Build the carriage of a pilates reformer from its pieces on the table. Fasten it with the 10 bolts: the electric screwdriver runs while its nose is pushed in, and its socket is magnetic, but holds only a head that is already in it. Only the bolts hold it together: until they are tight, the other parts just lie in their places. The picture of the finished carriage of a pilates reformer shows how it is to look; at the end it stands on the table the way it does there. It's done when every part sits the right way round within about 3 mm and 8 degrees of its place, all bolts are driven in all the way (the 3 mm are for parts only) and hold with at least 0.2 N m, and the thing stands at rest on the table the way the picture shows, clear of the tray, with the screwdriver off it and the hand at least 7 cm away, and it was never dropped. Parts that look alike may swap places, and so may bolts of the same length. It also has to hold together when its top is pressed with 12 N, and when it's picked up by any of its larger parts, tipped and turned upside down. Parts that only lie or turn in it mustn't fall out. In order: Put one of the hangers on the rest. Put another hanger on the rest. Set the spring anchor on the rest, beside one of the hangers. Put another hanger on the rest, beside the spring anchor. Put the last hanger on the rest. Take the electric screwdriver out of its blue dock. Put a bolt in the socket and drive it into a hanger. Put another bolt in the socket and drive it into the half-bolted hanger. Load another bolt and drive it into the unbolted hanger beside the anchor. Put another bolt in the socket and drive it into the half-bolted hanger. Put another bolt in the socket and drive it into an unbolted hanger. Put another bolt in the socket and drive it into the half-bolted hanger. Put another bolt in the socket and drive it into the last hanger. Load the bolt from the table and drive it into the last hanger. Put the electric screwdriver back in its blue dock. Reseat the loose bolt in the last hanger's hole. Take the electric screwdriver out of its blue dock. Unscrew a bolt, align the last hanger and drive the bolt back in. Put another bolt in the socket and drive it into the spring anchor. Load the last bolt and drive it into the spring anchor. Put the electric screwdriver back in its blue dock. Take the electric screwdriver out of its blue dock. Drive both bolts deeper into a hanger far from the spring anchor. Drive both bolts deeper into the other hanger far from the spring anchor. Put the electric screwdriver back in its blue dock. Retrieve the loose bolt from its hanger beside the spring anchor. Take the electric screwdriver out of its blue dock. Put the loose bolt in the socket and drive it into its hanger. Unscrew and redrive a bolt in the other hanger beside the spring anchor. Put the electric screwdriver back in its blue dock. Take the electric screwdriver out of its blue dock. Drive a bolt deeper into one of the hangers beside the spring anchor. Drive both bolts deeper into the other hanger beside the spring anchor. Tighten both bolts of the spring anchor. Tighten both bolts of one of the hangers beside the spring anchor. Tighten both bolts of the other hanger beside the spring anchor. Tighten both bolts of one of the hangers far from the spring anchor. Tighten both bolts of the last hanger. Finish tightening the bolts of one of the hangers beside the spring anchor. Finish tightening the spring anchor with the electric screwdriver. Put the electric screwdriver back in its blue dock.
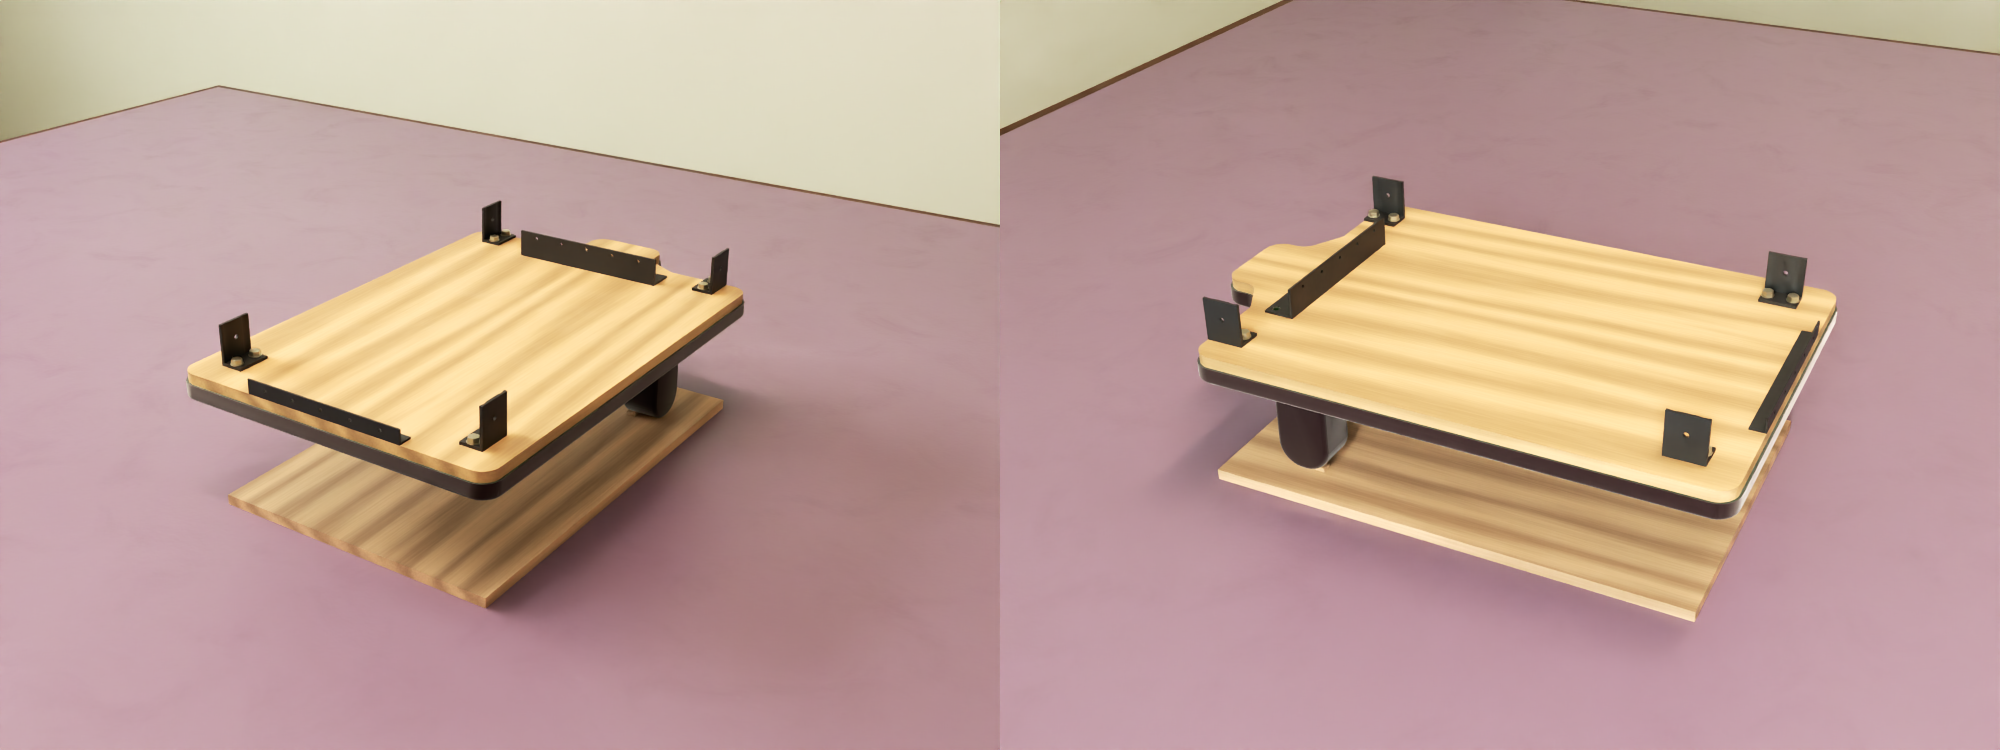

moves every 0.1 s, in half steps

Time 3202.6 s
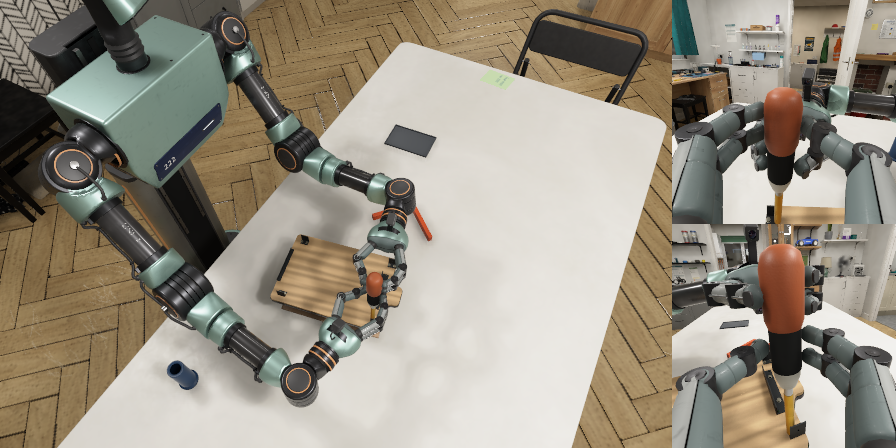C556 R509721351562502578578498438030t500477645i512524647m488524646e409711353 L511709354470497405405501530027t500521644i512477646m488477646e464716456

Rt500492501i500508500m500507500 L498492501
R498494501i500506500
Ri500502500m500503500 L498492504m500525490
R497492502t500498500 L496490505
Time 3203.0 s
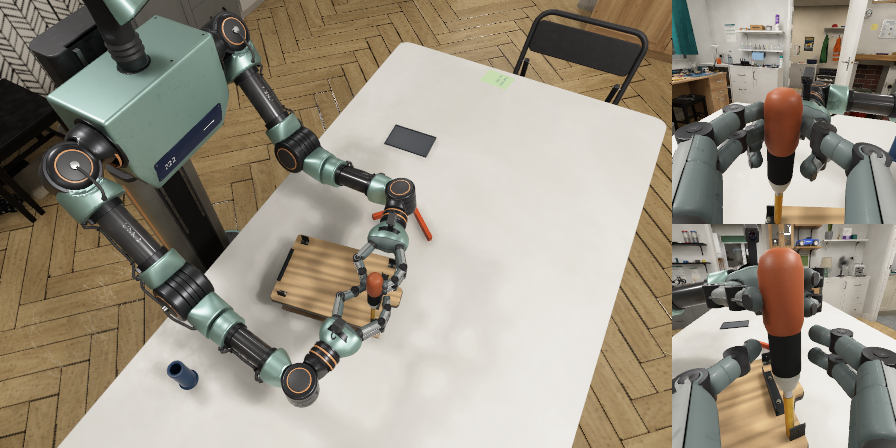C556 R510721351562502578578498438043t500470646i512530647m488530647e409711352 L511709354470498405405501530027t500521644i512477646m488477646e464716456

L498490504
R495492504 L497490502
R497492502 L498492501
R497492502500504500500 L498492501500504500500
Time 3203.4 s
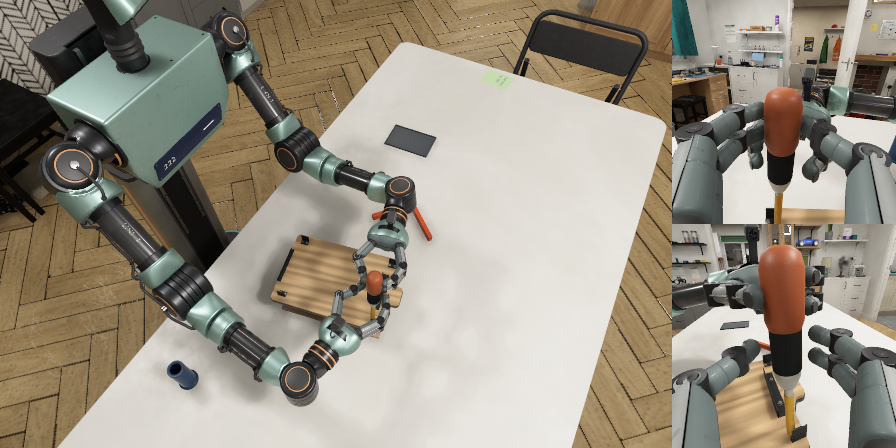C556 R509720351562502578578498438044t500469645i512530647m488530647e409712353 L511708354470497405405501530027t500521644i512477646m488477646e464716456

R498492504500508500500 L500492503500508500500
R498492504500508500500 L501490504500508500500
R497492502500506500500 L501492504500508500500
R497494502
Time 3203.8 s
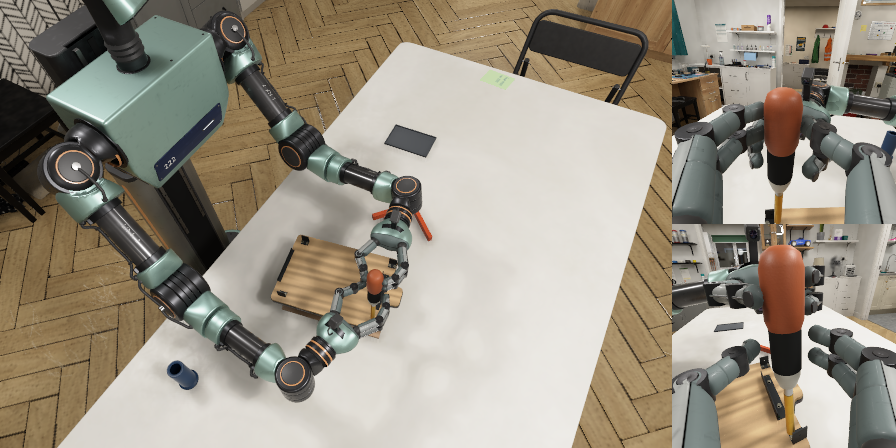C556 R509719352566502575575498434044t500469645i512530647m488530647e406715354 L511707354464497407407501536027t500521644i512477646m488477646e467713456

hold
L497496502t500470485
hold
hold
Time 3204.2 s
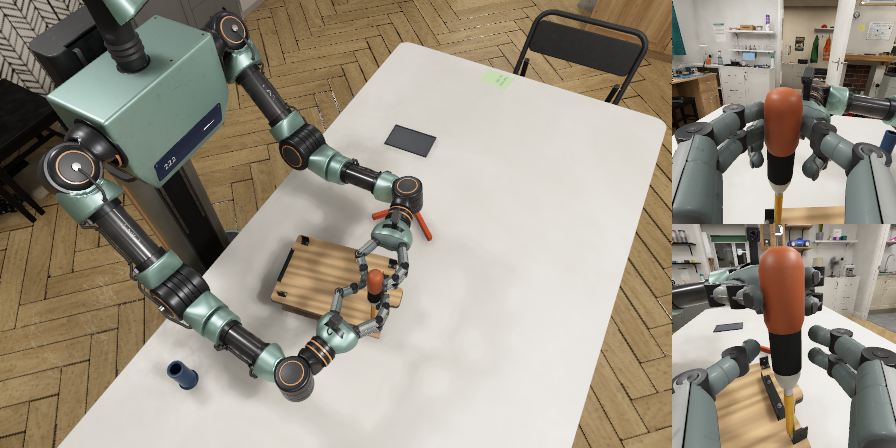C556 R509718352566502575575498434044t500469645i512530647m488530647e406715354 L511707354464498407407501536027t500521644i512477646m488477646e468713455

hold
hold
hold
hold
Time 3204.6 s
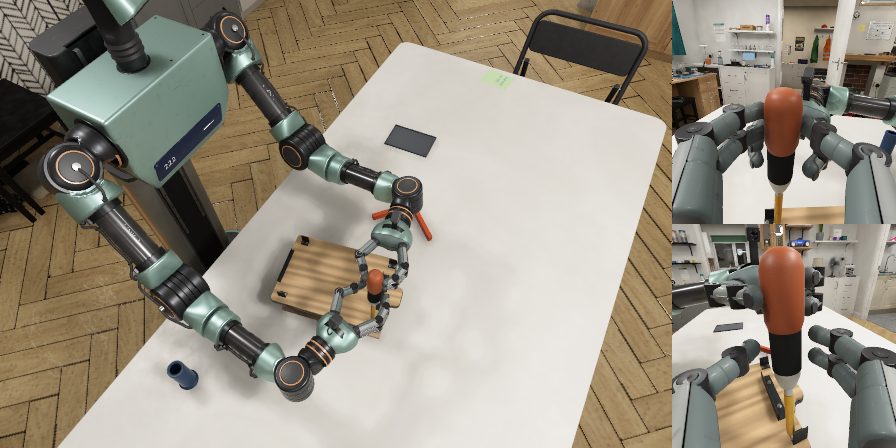C556 R509718352566502575575498434044t500469645i512530647m488530647e406715354 L511707354464498407407501536027t500521644i512477646m488477646e468713455

hold
hold
hold
hold
hold
hold
hold
hold
hold
hold
hold
hold
Li500526490
hold
hold
hold
hold
hold
hold
hold
hold
hold
hold
Lm500526490
hold
hold
hold
hold
hold
hold
Lt500470486
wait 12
Li500526489
hold
hold
R503498500499502498500 L503498500
R508498497497502500500 L508498497
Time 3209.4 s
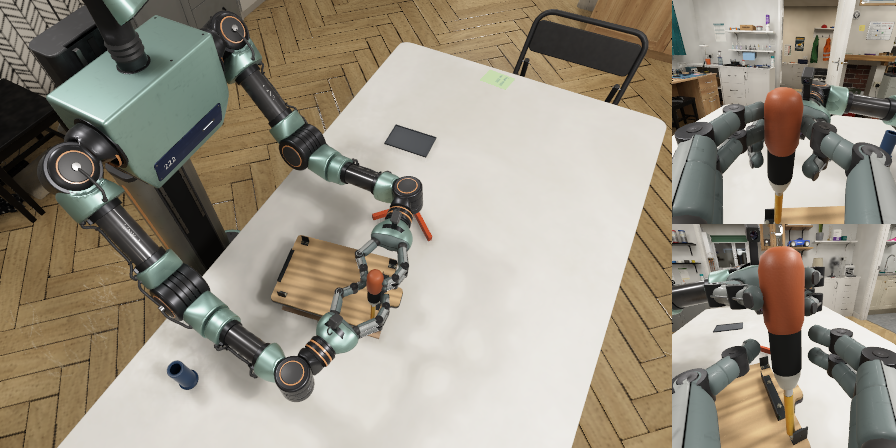C556 R510718351566502575575498434044t500469645i512530647m488530647e406715354 L512707354464498407407501536028t500521644i512477646m488477646e468713455

R512500493496500501500 L514500495
R516500491496500501500 L515500494
R511500494 L512500496
R504500499 L503498498
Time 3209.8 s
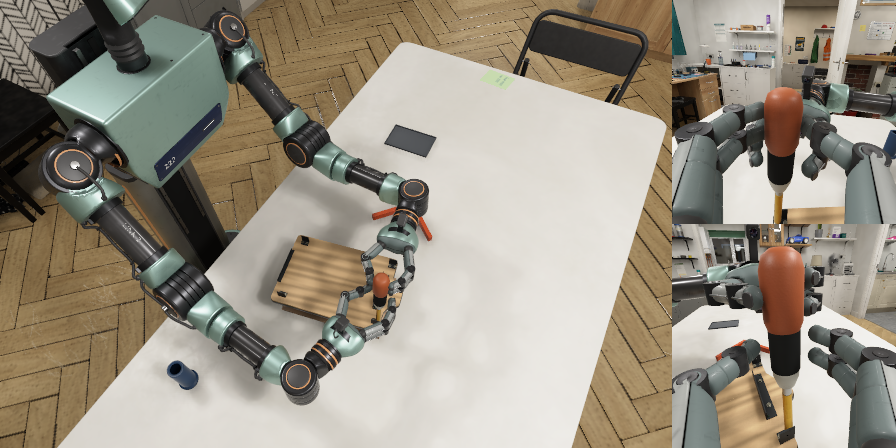C556 R513719349567504574575496433044t500469645i512530647m488530647e409711353 L515708353464497407407501536028t500521644i512477646m488477646e471709454

R498500501 L498500501
R497500502 L495500504
R497502502 L496502505
R497504502t500502500i500498500m500498500 L498502504
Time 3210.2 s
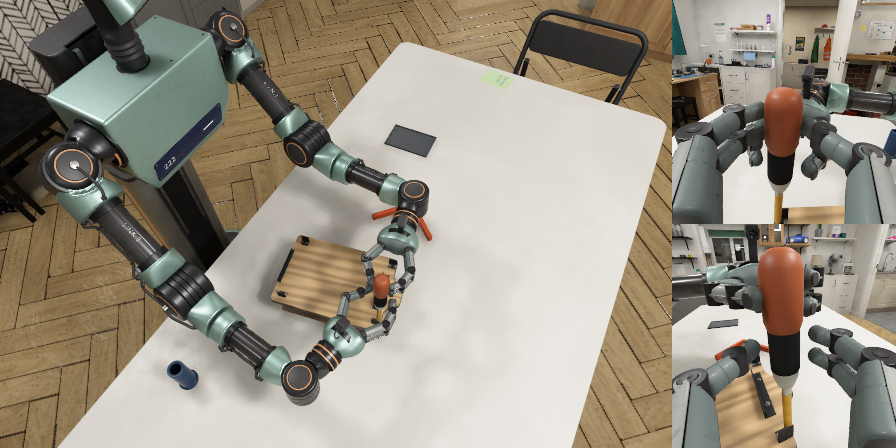C556 R513720349567504574575496433044t500469645i512530647m488530647e409711353 L515708353464498407407501536028t500521644i512477646m488477646e471709454

R497504502t500505500i500494500m500495500 L498502501
R498504504 L498500501
Rt500505500i500494500m500495500
Rt500505500i500494500m500495500
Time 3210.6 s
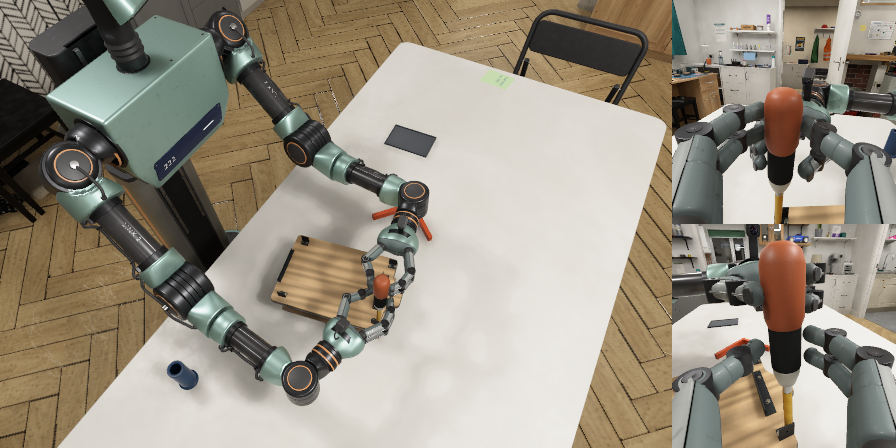C556 R513721350567504574575496433034t500474645i512524647m488525646e409711353 L515709353464497407407501536028t500521644i512477646m488477646e471709454

Rt500505500i500494500m500495500
Rt500505500i500499500m500495500
Rt500505500m500495500 Lt500470486
Rt500508497i500492497m500494498
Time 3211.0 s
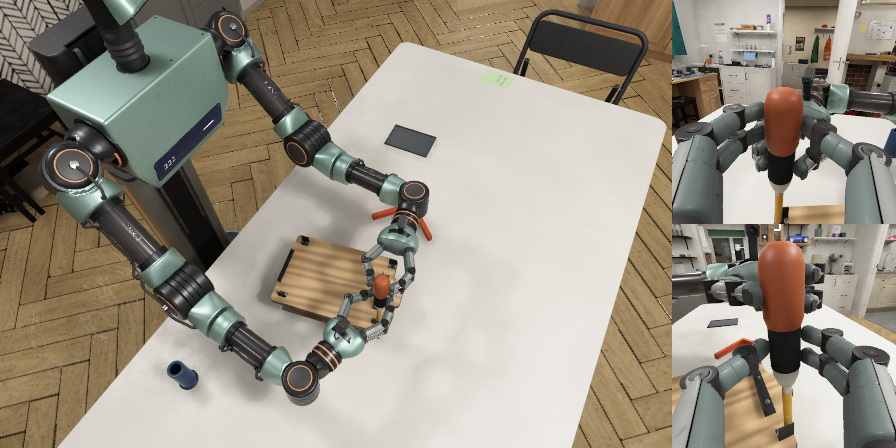C556 R513721350567504574574496433026t500479646i512523647m488522647e410711353 L515709353464497407407501536028t500522644i512477646m488477646e471709454

Rt500520491i500481493m500484494
Rt500530483i500472488m500475489
Rt500531483i500472488m500474489
Rt500531483i500472488m500474489
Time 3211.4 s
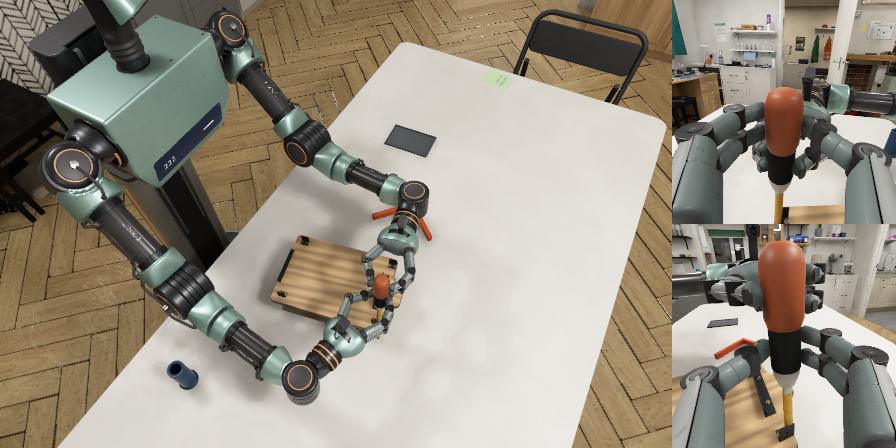C556 R513721350567504574574496433023t500481644i512521646m488521646e410711353 L515709353464497407407501536028t500522645i512477646m488477646e471709454

L497500502
hold
hold
hold
hold
hold
hold
hold
hold
hold
hold
hold
hold
Rm500473488
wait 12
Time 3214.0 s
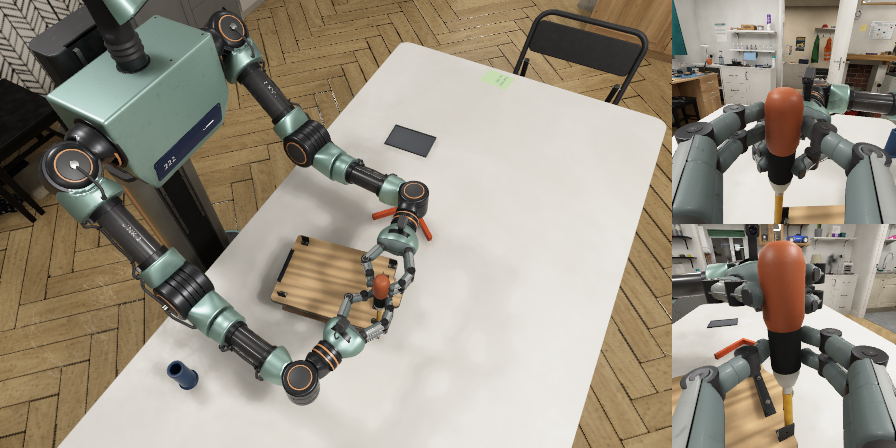C556 R513721350567504574574496433023t500481644i512521646m488521646e409711353 L515709353464497407407501536028t500522645i512477646m488477646e471709454

hold
hold
hold
hold
Rt500530484
hold
Li500525490
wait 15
